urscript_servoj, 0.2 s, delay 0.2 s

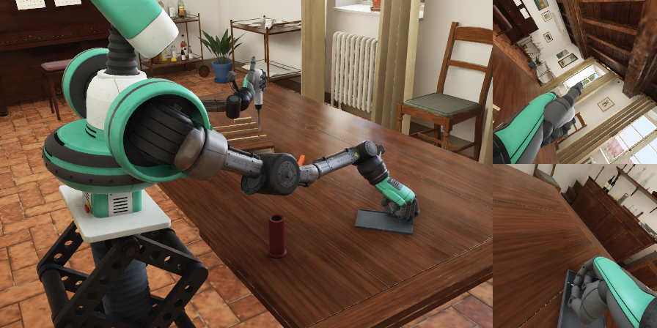R joints 60 0 -21 36 -23 -76 80, 685 -249 -4, 3 -4 -100, 47 -88 5, 0, tips 18 41 104, 19 55 106, 6 44 70, -10 40 62, -21 40 56. L joints 48 54 -51 87 131 55 20, 694 401 287, 96 -18 23, -16 -98 -11, 0, tips 69 -94 79, 21 -34 76, 5 -28 65, -11 -27 61, -26 -30 66. Torso joints 234. Base. Camera -230 -1033 706, 44 79 -41, 86 -50 -4
servoj([1.0516, 0.0072, -0.3628, 0.6207, -0.3946, -1.3328, 1.3937]) # right
rq_move(255) # right
set_thumb([0.018, 0.041, 0.104]) # right
set_index([0.019, 0.055, 0.106]) # right
set_middle([0.006, 0.044, 0.070]) # right
set_ring([-0.010, 0.040, 0.062]) # right
set_little([-0.021, 0.040, 0.056]) # right
servoj([0.8410, 0.9380, -0.8814, 1.5120, 2.2921, 0.9581, 0.3552]) # left
rq_move(255) # left
set_thumb([0.069, -0.094, 0.079]) # left
set_index([0.021, -0.034, 0.076]) # left
set_middle([0.005, -0.028, 0.065]) # left
set_ring([-0.011, -0.027, 0.061]) # left
set_little([-0.026, -0.030, 0.066]) # left
set_torso([0.234])
set_base([0.000, 0.000, 0.0000])

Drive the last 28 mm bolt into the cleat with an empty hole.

servoj([1.0431, 0.0099, -0.3613, 0.6464, -0.3954, -1.3505, 1.3849]) # right
set_index([0.019, 0.053, 0.106]) # right
servoj([0.8421, 0.9412, -0.8806, 1.5174, 2.3005, 0.9573, 0.3452]) # left
set_thumb([0.064, -0.095, 0.080]) # left
set_index([0.021, -0.034, 0.070]) # left
set_middle([0.005, -0.031, 0.059]) # left
set_ring([-0.011, -0.028, 0.057]) # left
set_little([-0.027, -0.032, 0.063]) # left
